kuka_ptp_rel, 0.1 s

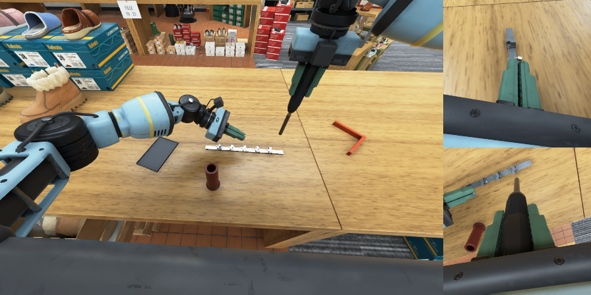R joints 136 32 -88 83 -77 102 63, 561 -179 1041, -2 1 -100, -17 -99 -1, 27. L joints 106 21 -95 68 -32 48 -97, 571 -50 846, -14 -89 -44, -95 24 -19, 2. Torso joints 365. Base. Camera 203 4 1258, 60 3 -80, 5 -100 0

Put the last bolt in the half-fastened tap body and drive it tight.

R: GRIP(0.0)
L: PTP_REL {A1 -2.64, A2 -3.21, A3 2.42, A4 -3.14, A5 2.05, A6 0.03, A7 -0.26}
L: GRIP(0.1)
